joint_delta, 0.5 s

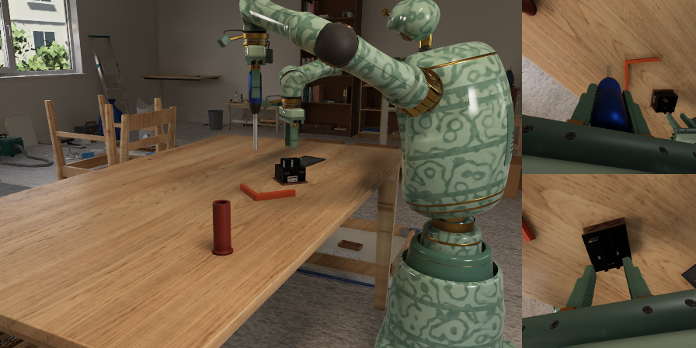R joints 118 -5 -106 72 -100 93 3, 520 77 129, 0 0 -100, 68 -73 0, 39. L joints 149 60 -113 92 -119 134 10, 497 388 320, 0 1 -100, 50 -87 0, 34. Torso joints 209. Base. Camera -71 1533 427, 42 -87 -25, -90 -43 0

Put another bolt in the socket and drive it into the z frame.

R494614495607469486800467 L501499500499500501500466
